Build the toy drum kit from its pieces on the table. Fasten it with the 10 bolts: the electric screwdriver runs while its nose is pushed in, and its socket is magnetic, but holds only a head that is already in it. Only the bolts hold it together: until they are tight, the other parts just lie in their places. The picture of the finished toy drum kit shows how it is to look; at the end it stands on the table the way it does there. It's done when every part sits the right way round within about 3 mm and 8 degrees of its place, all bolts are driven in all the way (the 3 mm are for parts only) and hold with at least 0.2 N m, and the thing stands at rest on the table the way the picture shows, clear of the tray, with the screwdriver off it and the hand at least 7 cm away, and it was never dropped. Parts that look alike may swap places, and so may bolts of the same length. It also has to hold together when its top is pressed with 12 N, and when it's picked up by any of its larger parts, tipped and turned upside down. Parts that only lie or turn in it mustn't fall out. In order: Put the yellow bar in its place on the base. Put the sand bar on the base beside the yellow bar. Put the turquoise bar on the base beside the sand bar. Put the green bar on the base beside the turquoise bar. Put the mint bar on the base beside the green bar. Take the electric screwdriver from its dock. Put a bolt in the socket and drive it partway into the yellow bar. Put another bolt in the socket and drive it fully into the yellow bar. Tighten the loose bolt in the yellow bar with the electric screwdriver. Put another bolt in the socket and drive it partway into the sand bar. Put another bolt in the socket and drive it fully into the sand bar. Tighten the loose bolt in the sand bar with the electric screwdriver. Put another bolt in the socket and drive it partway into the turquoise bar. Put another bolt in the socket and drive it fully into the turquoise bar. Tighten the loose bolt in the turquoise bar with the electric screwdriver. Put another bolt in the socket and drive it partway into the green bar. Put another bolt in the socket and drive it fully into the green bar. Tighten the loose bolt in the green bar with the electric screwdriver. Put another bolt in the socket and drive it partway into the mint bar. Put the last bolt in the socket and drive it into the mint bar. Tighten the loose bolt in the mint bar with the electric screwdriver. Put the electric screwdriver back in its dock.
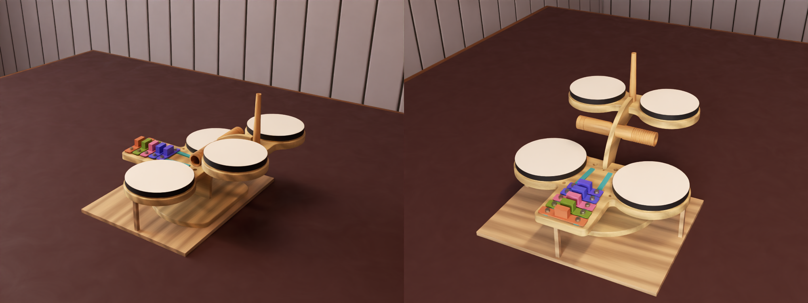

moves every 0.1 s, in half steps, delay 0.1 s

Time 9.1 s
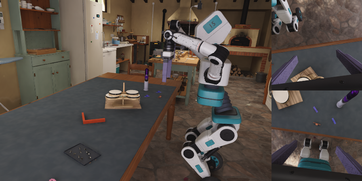C517 R574555650498600499534502594128e615522704 L550573550498600498469498405128e611529511

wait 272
R500492500 L500492500
R500478500e500478500 L500478500e500478500
R500464500e500460503 L500464500e499462498
R500454500e498450504 L500454500e500450497
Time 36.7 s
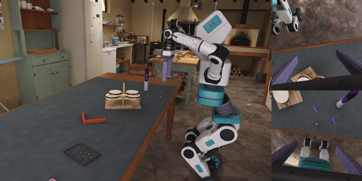C517 R574553650498600499534502594128e615521703 L550571551498600498469498405128e611527511

R500446500e498444501 L500446500e499444498
R500438500e498436501 L500438500e499438498
R500436500e496432505 L500436500e499434496
R500438500e492432509 L500440500e497432492
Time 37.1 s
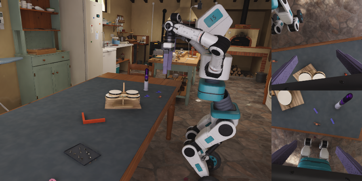C517 R574539650498600498534502594128e616506702 L550557550498600498469498405128e611513513

R499444498e488434511 L500446500e496434488
R499454498e486440515 L500454500e495442486
R500466500e485450516 L500466500e495452484
R500480500e485464516 L500480500e494468485
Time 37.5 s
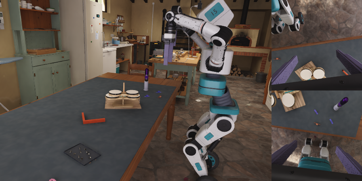C517 R574528650498600498534502594128e616496702 L551546551498600498469498405128e611502513

R499492498e488480514
hold
hold
hold
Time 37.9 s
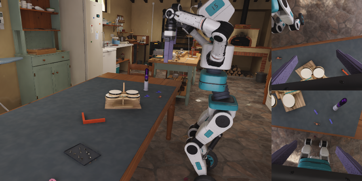C517 R574526650498600499534502594128e614493704 L551545550498600498469498405128e611500511

hold
hold
hold
L500498497 B500500504
R498500494500498500500 L504498492500498500500 B500500511
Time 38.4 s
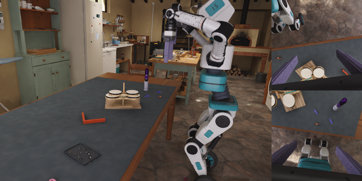C517 R574526650498600499534502594128e614493704 L551544550498600498469498405128e611500511

R497500485500496500500 L511500484500496500500 B500500519
R496500481500494500500 L516502478500494500500 B500500526
R497500480500494500500 L518500474500494500500 B500500533
R497500480500494500500 L519500476500494500500 B500500540
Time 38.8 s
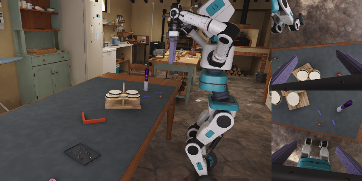C517 R572526641498600498524502597128e608493696 L558544540498600498478498402128e623504504

R496498478500494500500 L521500477500494500500 B500500547
R499498478500494500500 L521500477500494500500 B500500553
R500500480501494502500 L520498480499494498500 B500500559
R500500483501494502500 L521500482499494498500 B500500564
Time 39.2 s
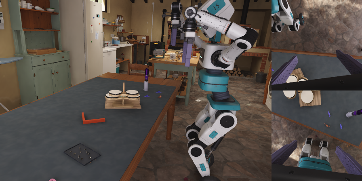C517 R571526623499600498505502600128e597493682 L577544521498600498498498400128e646508497

R500500483500494500500 L519500486500494500500 B500500569
R503500483498496501500 L519500489500496500500 B500500573
R505500486498496501500 L517500490499496498500e513502500 B500500576
R503498490500496500500 L515498494499496498500 B500500579
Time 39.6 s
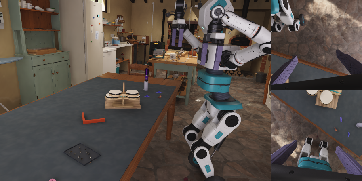C517 R574526600499600498480502598128e588493663 L606544502499600498523498403128e678512495

R501500492 L514498495 B500500581
R502500493500498500500 L512500496500498500500e509498506 B500500582
R504500495 L509500498 B500500583
L506498501499498498500 B500500583
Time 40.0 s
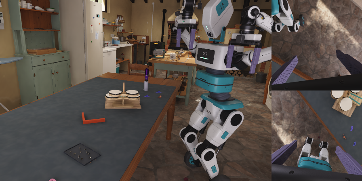C517 R584526577500600498454502589128e582494641 L641544491499600498548498412128e712512504

Le502488506 B500500582
L497500500 B500500580
R498500501 L496500501500502500500 B500500578
R495500504 L493500500 B500500575
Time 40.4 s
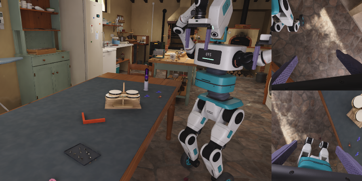C517 R599526559500600498434502575128e581493620 L675544490501600497568498427128e740510520

R494500505500502500500 L490500500500502500500 B500500572
R493500508 L486500498500502500500 B500500568
R492500509500504500500 L485498496500504500500 B500500563
R489500508 L482498496 B500500557
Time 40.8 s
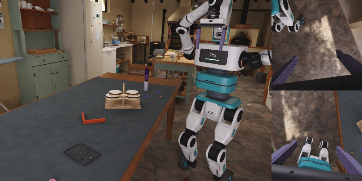C517 R613526547500600498420501560128e582493604 L701544495501600498581498442128e759509537

R486500508499504498500 L478500494500504500500 B500500551
R486500508499506498500 L477500492500506500500 B500500545
R484500509500506500500 L476500491500506500500 B500500538
R482500509500506500500 L474500489500506500500 B500500531
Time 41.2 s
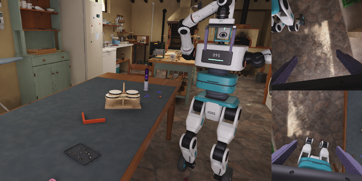C517 R623526542501600498414502551128e582493594 L716544500501600498587498452128e767506549

R482500509500506500500 L472500489500506500500e482488486 B500500524
R482500509500506500500 L472500489499506498500 B500500516
R480500510500506500500 L470500487500506500500 B500500508
R480500510500508500500 L470498487500506500500 B502500502
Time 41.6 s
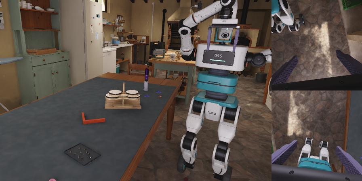C517 R624526541501600497413502549128e579494592 L718544501502600498588497453128e767502552

R482500509500506500500 L473500490500506500500 B509500500
R488500504502504499500 L482500493 B519500500
L491502494500502500500 B530500500
R496502498 L495502494e502506493 B539500500
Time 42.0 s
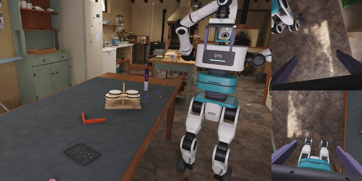C517 R618526538501600497415502552128e573494587 L711544495502600498587497450128e760499544

B547500500
B554500500
B559500500
B563500500
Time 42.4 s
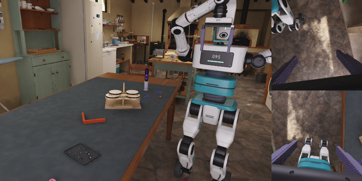C517 R607526520501600498415502552128e561494567 L699544476502600498587497450128e748500523

B566500500
B568500500
B567500500
B565500500
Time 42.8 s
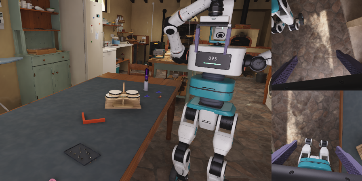C517 R591526495501600498415502552128e545494542 L684544451502600498587498450128e733500498

B561500500
B556500500
B550500499
B543500499
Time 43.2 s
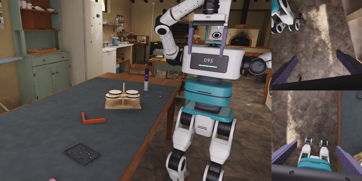C517 R578526472501600498415502552128e532494521 L670544428502600498586498450128e720500477

B535500500
B525500500
B515500500
hold
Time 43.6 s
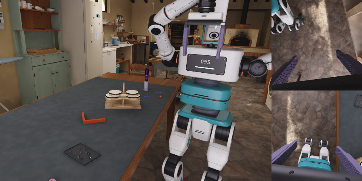C517 R570526461501600498415502553128e526494511 L663544416502600498586498450128e714500467

R500498503 L498498501498502501500 B500500496
R496500505498502501500 L492500499 B500500489
R486500508498506501500 L481500494500504500500 B501500480
R479500508500506500500 L470500490502506499500 B502500473
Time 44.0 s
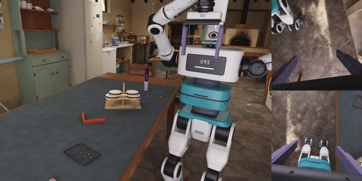C517 R568526462501600497417502555128e524494514 L659544415501600497585498447128e710499463

R478500511502506499500 L467500489500508500500 B502500465
R482500513500506500500 L470500493498508501500 B502500459
R484500512500508500500e486496518 L470500493500506500500 B502500452
R484500512500506500500 L471500494500506500500 B502500446
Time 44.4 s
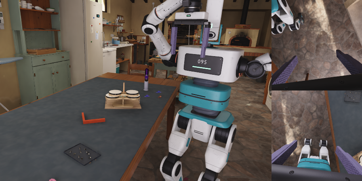C517 R555526470500600497427502568128e517494528 L637544408501600498575498433128e693495449

R484500512500506500500 L472500496 B502500440
R488500514500506500500 L474500499498504501500 B502500435
R490498513500506500500 L477500499498506501500 B502500430
R490498513 L478500501500506500500 B503499427
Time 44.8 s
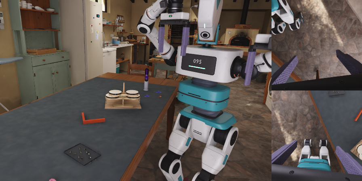C517 R539526484500600497445502583128e514494550 L605544406501600497558497418128e668493434

R491500512500504500500 L480500503501504502500 B503499423
R493502510 L484500502 B503500421
R498500507502502499500 L490498503498502501500 B503500419
R501498504503502500500 L492500503 B503500418
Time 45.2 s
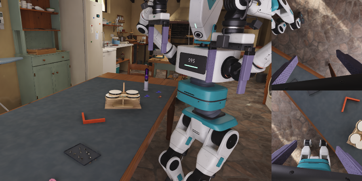C517 R525526505499600497468503595128e516494574 L568544412500600498534498406128e637491424

R498500504 L492502503500502500500 B503500417
R498500504 L495500504 B503500417
R500500503 B503500418
L502500499 B502499420
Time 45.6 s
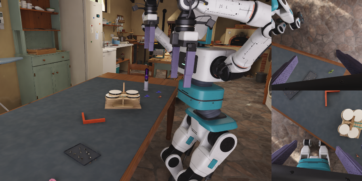C517 R518526528499600498494501600128e527494597 L535544427500600498508498400128e605491421

R502500496 L505500496 B502499423
R502500493498498501500 L508500494 B503500426
R500500490 L510500490500498500500 B503500430
R499500488500498500500 L510500487500496500500 B502500434
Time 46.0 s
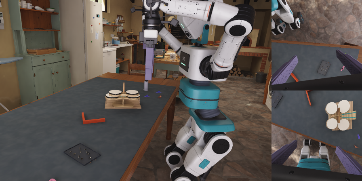C517 R516526549498600498517502599128e540494614 L510544447499600498485498401128e578492424

R499500488502496499500 L512500489501496502500 B502500439
R499500488500496500500 L513500488501496502500 B502500445
R497500485500496500500 L513500480500494500500 B502500451
R497500482500494500500 L515500479500494500500 B501500457
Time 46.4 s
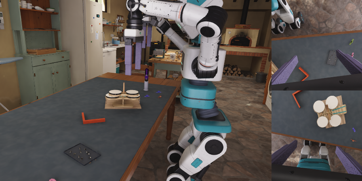C517 R518526563498600498532502595128e552494622 L497544463498600498471498404128e560494429

R496500481500494500500 L516500478500494500500 B501500464
R496500481500494500500 L517500475500494500500 B501500472
R495500479500494500500 L515500474500494500500 B501500479
R492500479500494500500 L515500474500494500500 B501500487
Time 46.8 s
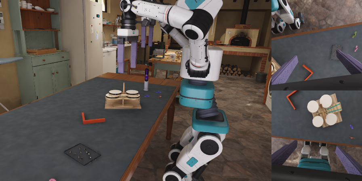C517 R519526568498600499537502593128e557494623 L492544469498600498466498406128e554496430

R493500478500492500500 L517500473500494500500 B500500494
R495500479500492500500 L518500474500494500500
R495500484 L515500479499494498500
R497500490500498500500 L508500487
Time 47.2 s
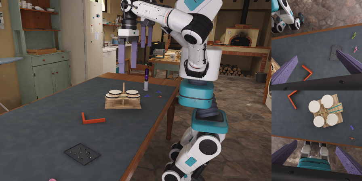C517 R518526565498600499533502594128e557494619 L494544466498600499469498405128e555500426

L504500495
L503500498500500500500
L502500499
hold
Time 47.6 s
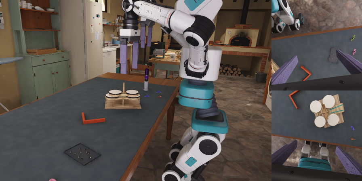C517 R518526564498600498533502594128e557494618 L495544464498600498470498405128e555501425

hold
hold
hold
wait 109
R500492500e506490495
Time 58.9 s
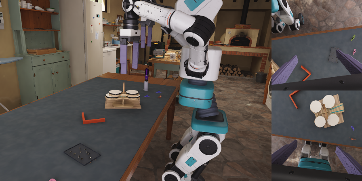C517 R518526564498600498533502594128e557494618 L495544464498600498470498405128e555501426

R500480500e516478488
R502484509498502501500e523476501
R503500525494506499493e523484528
R506530545492510499500e528494561
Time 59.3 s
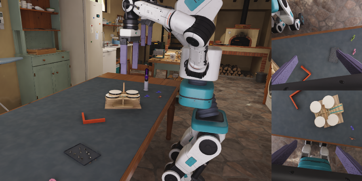C517 R518524567498600497535503594128e561490620 L495544464498600498470498405128e555501426

R507558560490514497488e531508589
R510574567488516497500
R508578568488516497488
R507580567490516497500e527544584
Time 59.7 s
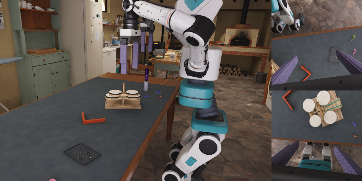C517 R520539581499599488545511589112e567495641 L495544464498600498470498405128e555501425

R507578567492516496495
R508576568492518496500
R508578571492518496496 L500500500
R508580571494518495500
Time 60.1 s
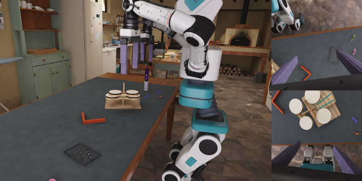C517 R521556596500598482557515581103e574506657 L495544464498600498470498405128e555501425

R508578568495516494495e537544550
R508576568495516494500
R507576570495518494496
R507578570496518495500
